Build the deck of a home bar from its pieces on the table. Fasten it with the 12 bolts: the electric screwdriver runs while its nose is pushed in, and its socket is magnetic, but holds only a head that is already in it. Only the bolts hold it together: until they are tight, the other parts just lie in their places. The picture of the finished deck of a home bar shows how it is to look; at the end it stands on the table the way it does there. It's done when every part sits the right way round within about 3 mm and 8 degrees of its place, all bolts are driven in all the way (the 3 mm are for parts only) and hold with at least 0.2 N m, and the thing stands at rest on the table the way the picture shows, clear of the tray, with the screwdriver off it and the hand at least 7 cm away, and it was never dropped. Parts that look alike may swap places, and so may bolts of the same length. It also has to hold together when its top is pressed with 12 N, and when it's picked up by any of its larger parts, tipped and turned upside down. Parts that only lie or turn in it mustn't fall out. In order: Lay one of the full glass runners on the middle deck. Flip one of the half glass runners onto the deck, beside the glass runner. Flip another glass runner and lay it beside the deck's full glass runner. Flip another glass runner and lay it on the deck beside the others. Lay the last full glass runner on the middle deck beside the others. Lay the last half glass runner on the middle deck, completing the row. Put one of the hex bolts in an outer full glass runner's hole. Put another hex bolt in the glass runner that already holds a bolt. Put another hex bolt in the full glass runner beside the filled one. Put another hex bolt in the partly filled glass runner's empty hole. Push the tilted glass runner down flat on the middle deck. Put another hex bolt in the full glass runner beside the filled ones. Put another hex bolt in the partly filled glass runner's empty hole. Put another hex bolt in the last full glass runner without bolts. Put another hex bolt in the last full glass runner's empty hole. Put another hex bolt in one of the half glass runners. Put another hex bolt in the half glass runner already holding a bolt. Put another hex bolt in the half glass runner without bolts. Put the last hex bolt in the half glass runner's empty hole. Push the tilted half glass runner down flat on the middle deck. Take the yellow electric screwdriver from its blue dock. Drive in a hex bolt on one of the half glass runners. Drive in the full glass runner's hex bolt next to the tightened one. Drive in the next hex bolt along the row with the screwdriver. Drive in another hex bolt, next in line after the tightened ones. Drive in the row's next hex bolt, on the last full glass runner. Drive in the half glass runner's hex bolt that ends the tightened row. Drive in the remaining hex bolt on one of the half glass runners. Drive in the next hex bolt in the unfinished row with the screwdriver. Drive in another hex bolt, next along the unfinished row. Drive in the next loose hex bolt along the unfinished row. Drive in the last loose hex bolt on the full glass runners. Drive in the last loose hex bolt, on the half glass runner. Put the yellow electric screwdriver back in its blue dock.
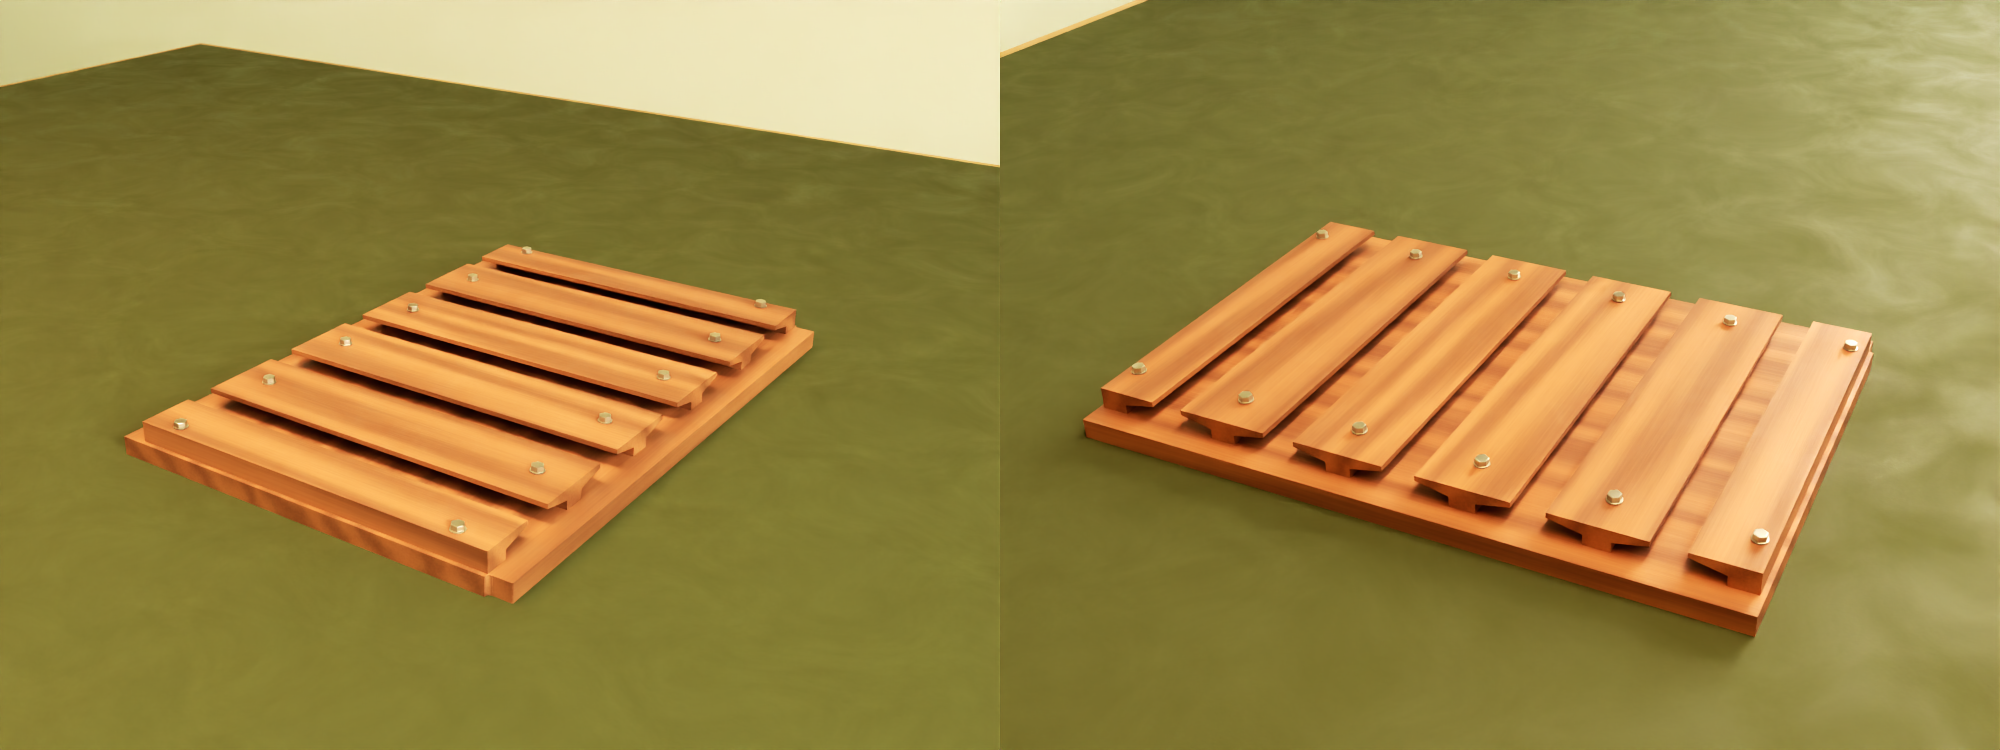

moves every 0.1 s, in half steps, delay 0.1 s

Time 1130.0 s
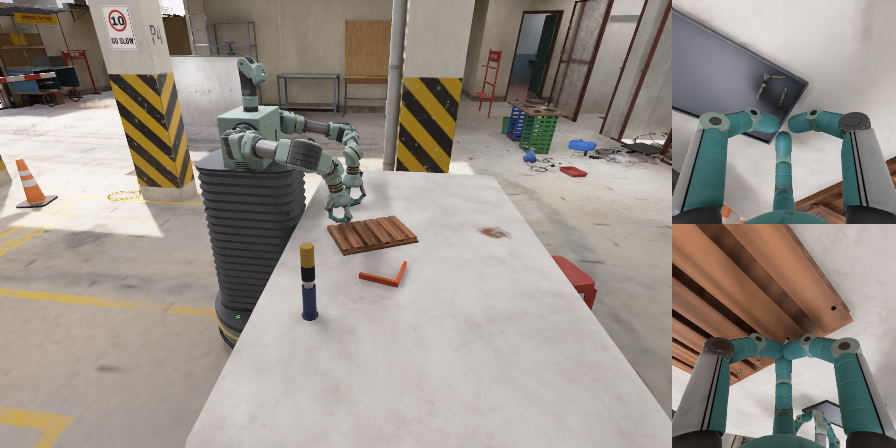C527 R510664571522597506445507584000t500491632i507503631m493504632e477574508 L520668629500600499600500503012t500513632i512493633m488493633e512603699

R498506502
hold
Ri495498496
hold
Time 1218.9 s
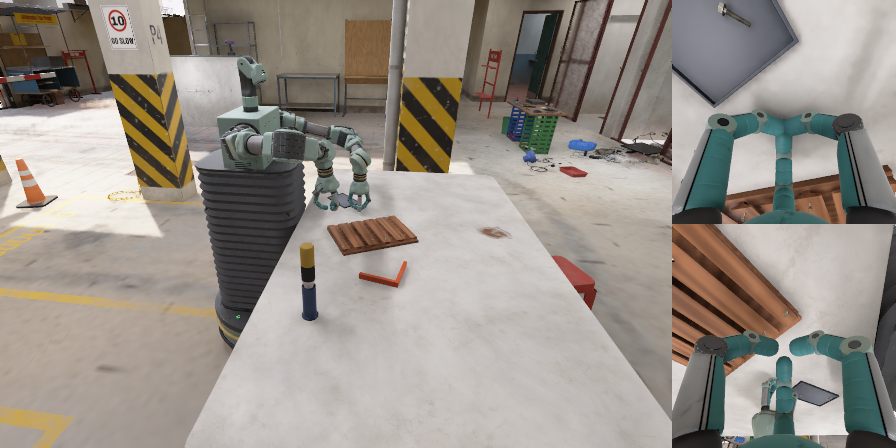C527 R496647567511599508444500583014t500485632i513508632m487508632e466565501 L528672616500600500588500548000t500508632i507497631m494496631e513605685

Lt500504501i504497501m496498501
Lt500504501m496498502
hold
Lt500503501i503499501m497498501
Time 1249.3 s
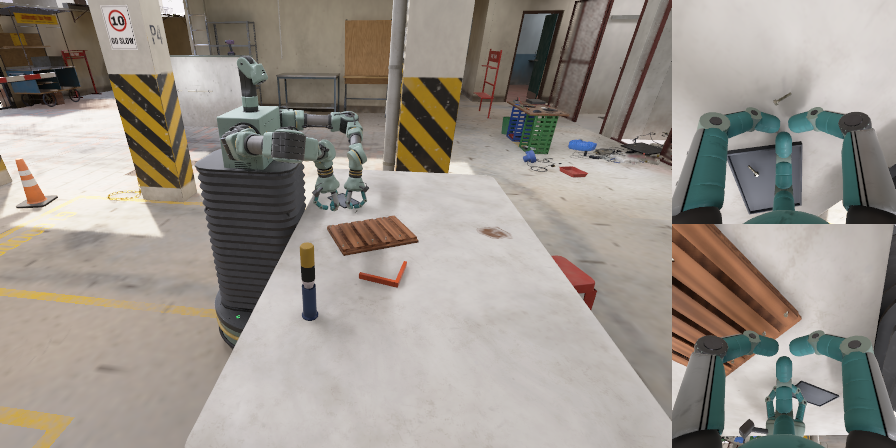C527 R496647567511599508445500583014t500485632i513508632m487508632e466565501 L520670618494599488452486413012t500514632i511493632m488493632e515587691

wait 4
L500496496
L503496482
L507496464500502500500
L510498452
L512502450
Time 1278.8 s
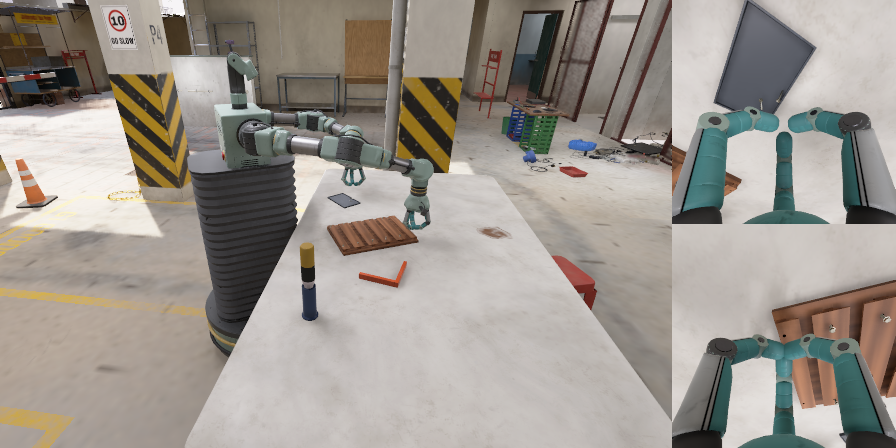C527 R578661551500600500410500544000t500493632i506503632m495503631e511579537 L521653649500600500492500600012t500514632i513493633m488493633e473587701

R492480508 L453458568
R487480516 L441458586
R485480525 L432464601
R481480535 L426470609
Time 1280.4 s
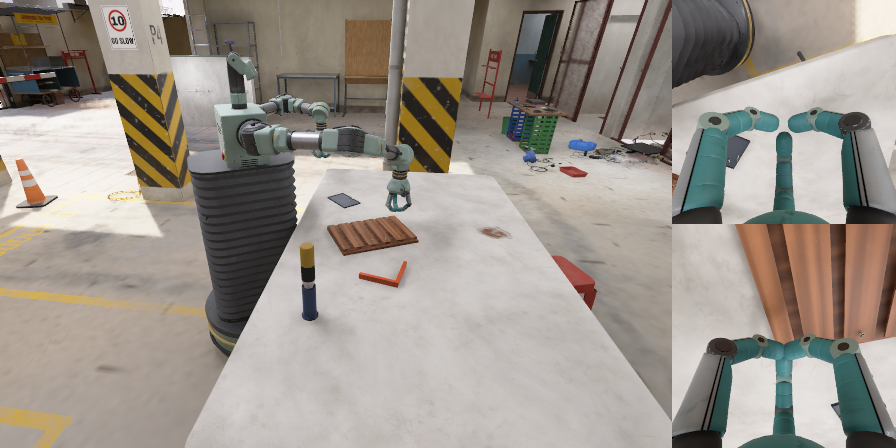C527 R564656583500600500410500544000t500493632i506503632m495503631e513572540 L481636708501600499492501600012t500514632i513493633m488493633e427575754

R461498585 L420472607
R461498585 L424472601
R463498585 L428476593
R463498583 L439480578
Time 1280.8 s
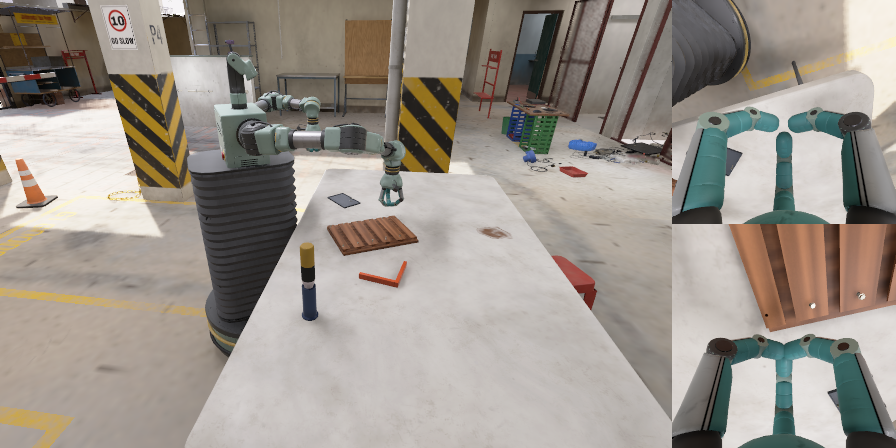C527 R558656596500600500410500544000t500493632i506503632m495503631e514572546 L469632725501600499492501600012t500514632i513493633m488493633e408573761

R463498583e514496561 L454486558
R463496585 L469490537e464494505
R465496583 L483494519
R465496585
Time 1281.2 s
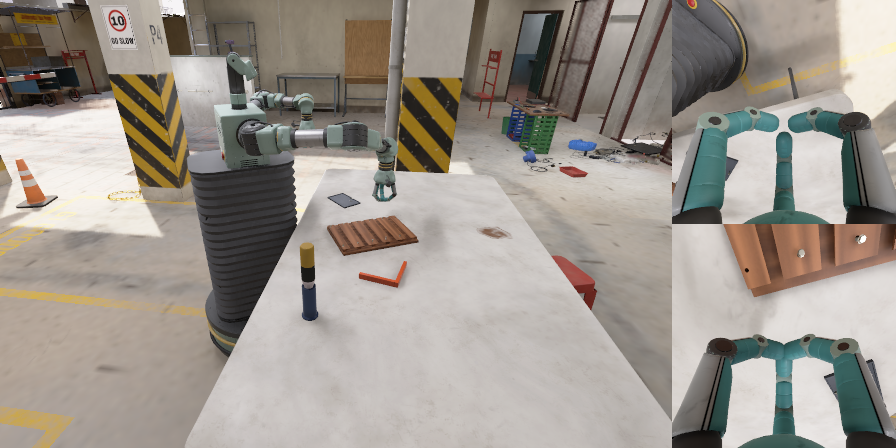C527 R553656609500600500410500544000t500493632i506503632m495503631e516571554 L461630735501600499492501600012t500514632i513493633m488493633e396572763

R465500585
R465500587
R463498587
R461498585
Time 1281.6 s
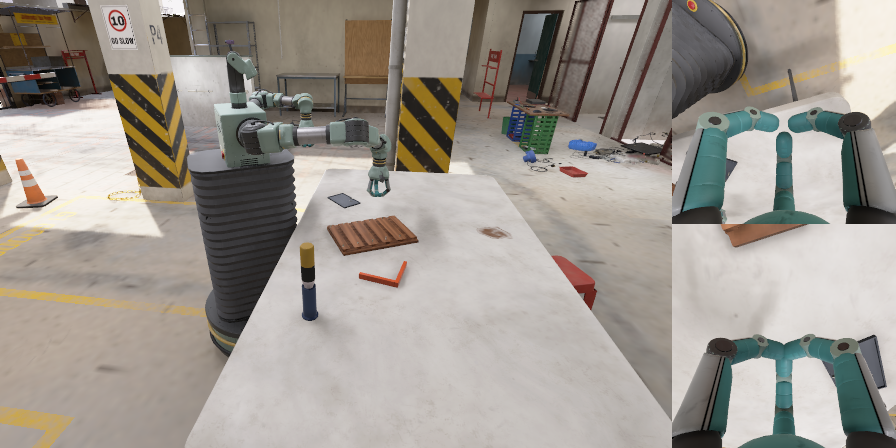C527 R548656622500600500410500544000t500493632i506503632m495503631e518570563 L461630737500600499492501600012t500514632i513493633m488493633e395571764

R459498584
R459498582
R461498585
R463498583
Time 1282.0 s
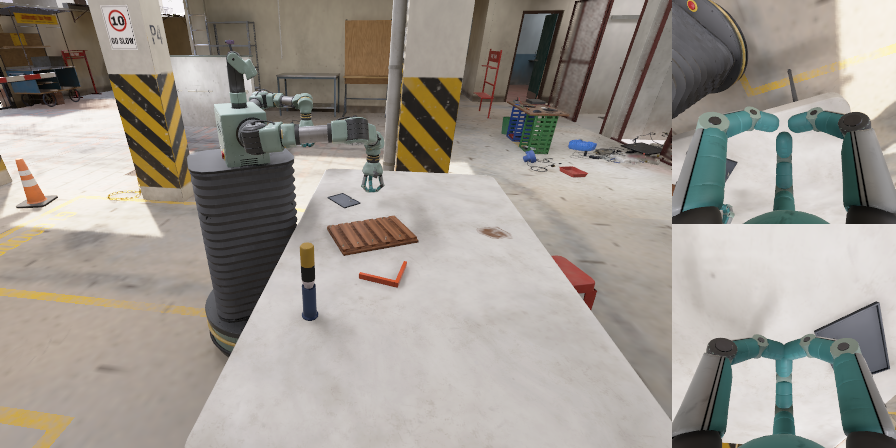C527 R542656635500600500410500544000t500493632i506503632m495503631e518571574 L461630737500600499492501600012t500514632i513493633m488493633e395571764

R465496583
R465496581
R463498581
R461498581
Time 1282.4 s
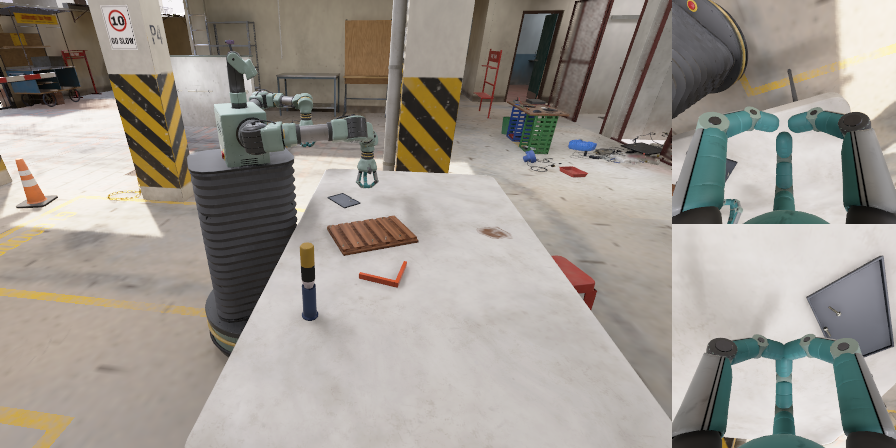C527 R537656648500600500410500544000t500493632i506503632m495503631e518572585 L461630737500600499492501600012t500514632i513493633m488493633e395571764

R459498582
R461500581
R463502575
R467506567500500500500
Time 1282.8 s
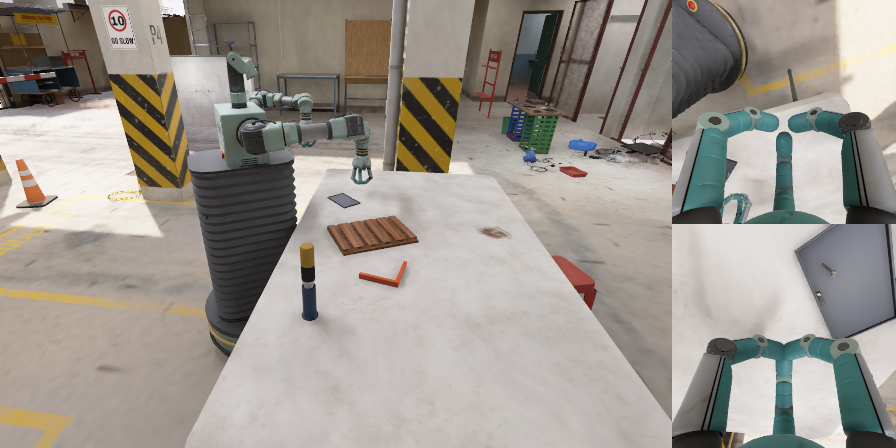C527 R532656661500600500410500544000t500493632i506503632m495503631e515573596 L461630737500600499492501600012t500514632i513493633m488493633e395571764

R472510557
R476516547
R481522537
R487528526
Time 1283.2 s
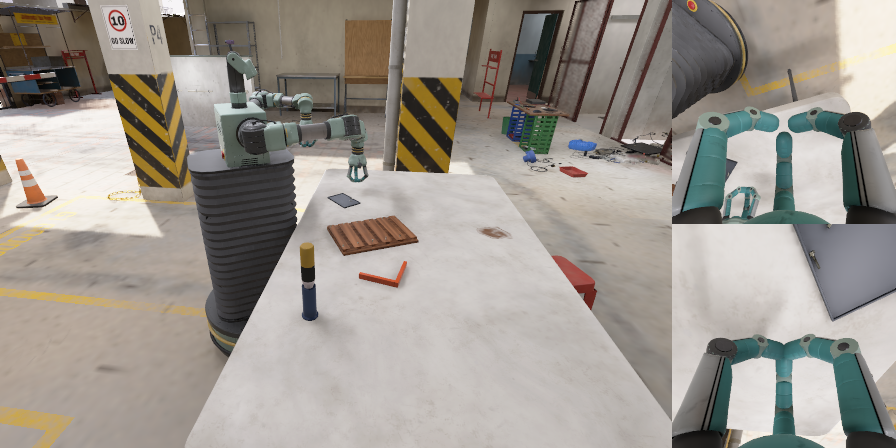C527 R527658670500600499410500544000t500493632i506503632m495503631e512575606 L461630737500600499492501600012t500514632i513493633m488493633e395571764

R493532516
R496534508
R498532502
R500528498
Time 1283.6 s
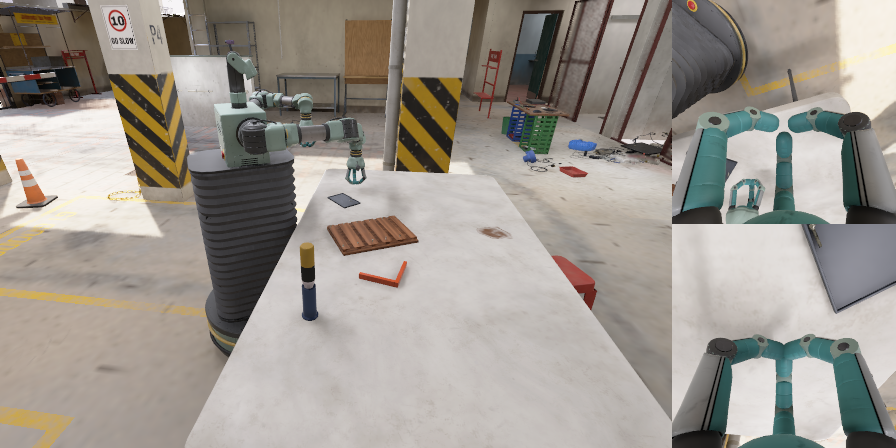C527 R526663674500600499410500544000t500493632i506503632m495503631e511579610 L461630737500600499492501600012t500514632i513493633m488493633e395571764

R500524498
R500520498
R498514498
R498508496
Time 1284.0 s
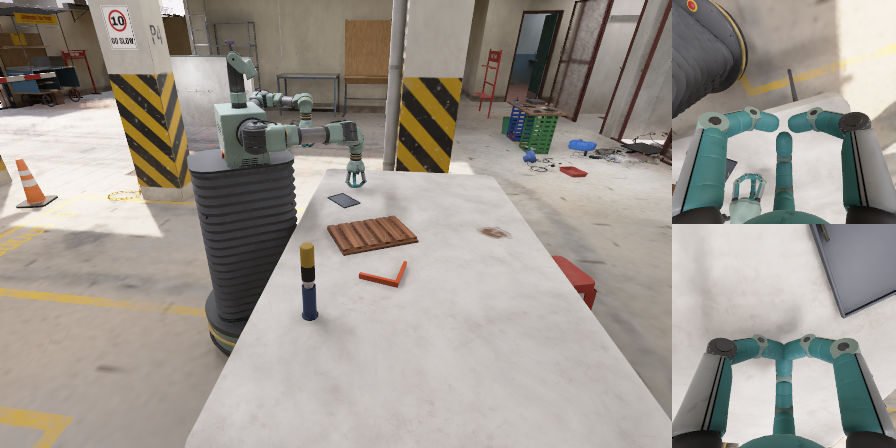C527 R526667674500600499410500544000t500493632i506503632m495503631e510583611 L461630737500600499492501600012t500514632i513493633m488493633e395571764

hold
hold
hold
R498498498
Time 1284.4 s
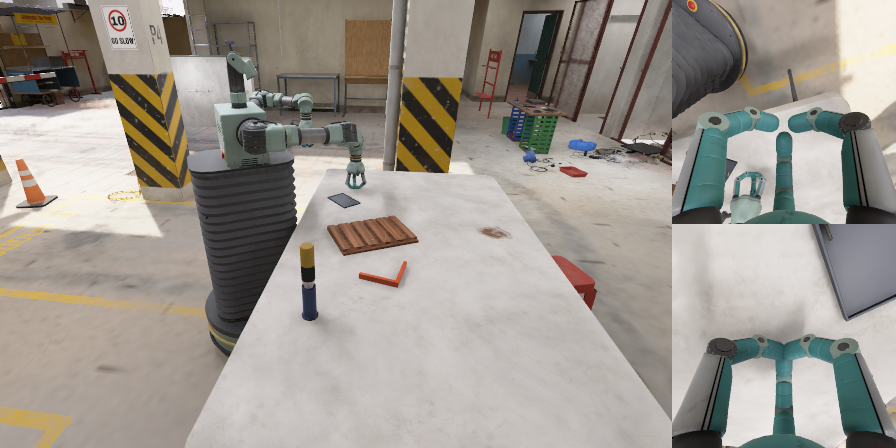C527 R526669674500600499410500544000t500493632i506503632m495503631e510583611 L461630737500600499492501600012t500514632i513493633m488493633e395571764

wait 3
R500500496
R500502496
R502504496
R504502494
R506502494
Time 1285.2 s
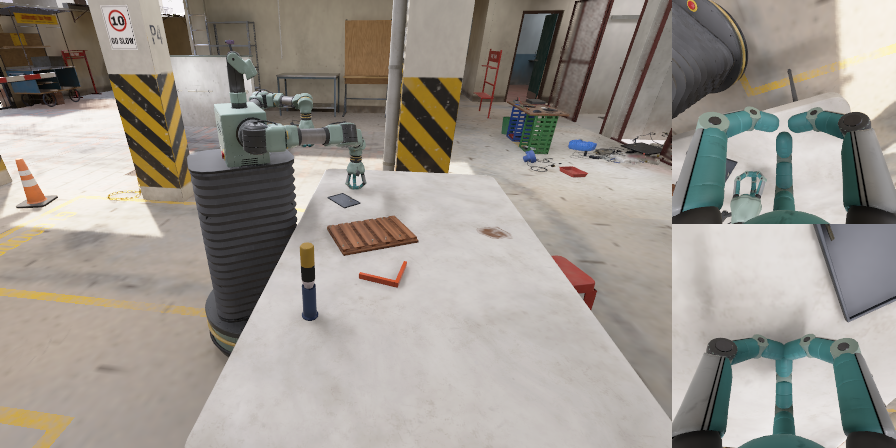C527 R526669674500600499410500544000t500493632i506503632m495503631e510584611 L461630737500600499492501600012t500514632i513493633m488493633e395571764

R506502492
R506502492
R506504492
R506502494t500503497i495498496m504498496
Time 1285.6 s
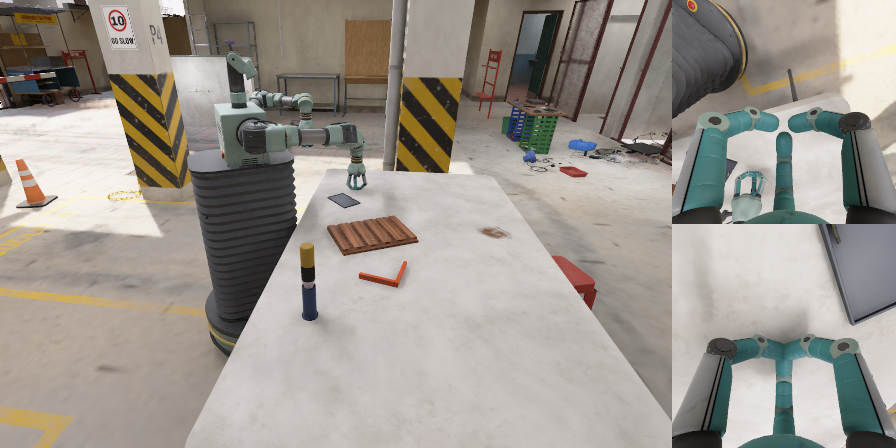C527 R527670674500600499410500544000t500493632i506503632m495503631e510585610 L461630737500600499492501600012t500514632i513493633m488493633e395571764

R506500494t500496499i502502499m497502499
R510498492t500492501i507504501m492505501
R514494489t500492501i508504501m492505502
R514486489
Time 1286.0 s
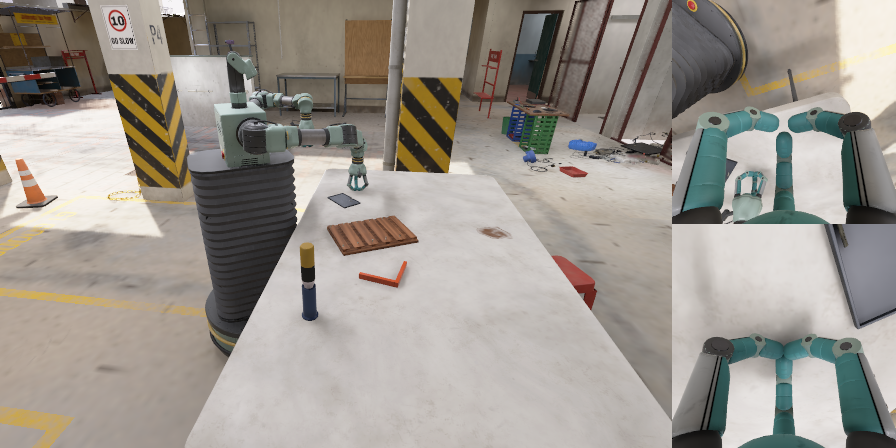C527 R528671673500600499410500544003t500489632i508505631m492505631e510585610 L461630737500600499492501600012t500514632i513493633m488493633e395571764

R508478492t500499500i501501501m499500501
R502472498t500501500
R498470504
R496468510t500501500
